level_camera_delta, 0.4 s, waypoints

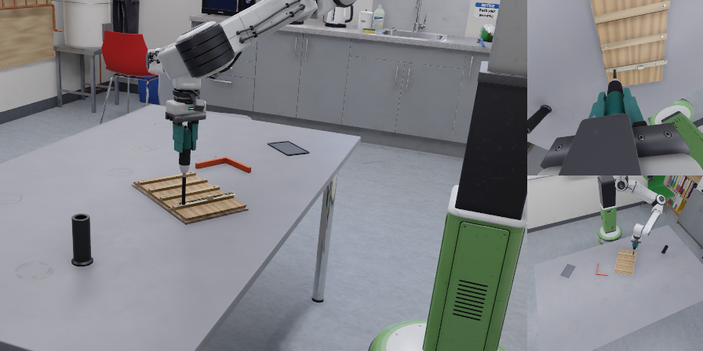R -176 489 1551, 0 100 0, 78 0 62, 30. Base. Camera 682, 2 34 94, 100 -7 0

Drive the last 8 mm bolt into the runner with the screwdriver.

R500499500500500499470
